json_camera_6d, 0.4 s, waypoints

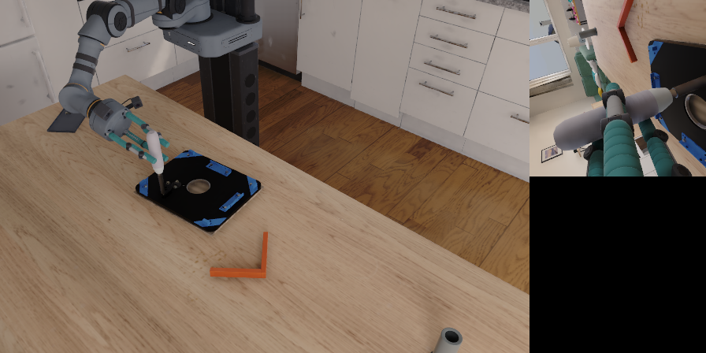R -271 -61 1205, 81 53 -24, -45 83 31, 45. Base. Camera 1651, 0 -77 -64
{"arm": {"position": [-0.271, -0.061, 1.205], "rotation": [-0.361, 0.146, -0.921, -0.455, 0.835, 0.310], "gripper": 0.045}, "base": [0.000, 0.000, 0.000]}

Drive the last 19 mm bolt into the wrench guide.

{"arm": {"position": [-0.270, -0.053, 1.211], "rotation": [-0.356, 0.145, -0.923, -0.460, 0.833, 0.308], "gripper": 0.030}, "base": [0.000, 0.000, 0.000]}
